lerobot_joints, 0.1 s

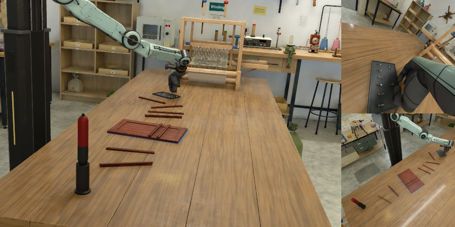R joints -41 53 28 36 -76 -87, 512 534 21, 1 -2 -100, -51 86 -3, 4, tips 22 40 128, 24 73 130, 7 52 89, -13 49 80. Torso joints 611. Base. Camera 1140 -1741 566, -26 93 -28, 96 29 7
{"j1.pos": -41.0, "j2.pos": 52.5, "j3.pos": 27.7, "j4.pos": 36.0, "j5.pos": -76.2, "j6.pos": -87.4, "grip.pos": 4, "thumb_x.pos": 22.4, "thumb_y.pos": 39.7, "thumb_z.pos": 128.4, "index_x.pos": 24.2, "index_y.pos": 73.4, "index_z.pos": 130.4, "middle_x.pos": 7.5, "middle_y.pos": 52.5, "middle_z.pos": 89.4, "ring_x.pos": -13.3, "ring_y.pos": 48.7, "ring_z.pos": 79.7, "t1.pos": 610.5, "forward.pos": 0.0, "left.pos": 0.0, "turn_left.pos": 0.0}

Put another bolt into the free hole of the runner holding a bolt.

{"j1.pos": -41.1, "j2.pos": 52.7, "j3.pos": 26.6, "j4.pos": 36.3, "j5.pos": -75.1, "j6.pos": -88.1, "grip.pos": 4, "thumb_x.pos": 22.4, "thumb_y.pos": 40.1, "thumb_z.pos": 128.4, "index_x.pos": 24.1, "index_y.pos": 73.6, "index_z.pos": 130.4, "middle_x.pos": 7.4, "middle_y.pos": 52.5, "middle_z.pos": 89.4, "ring_x.pos": -13.3, "ring_y.pos": 48.7, "ring_z.pos": 79.8, "t1.pos": 610.6, "forward.pos": 0.2, "left.pos": 0.0, "turn_left.pos": 0.0}
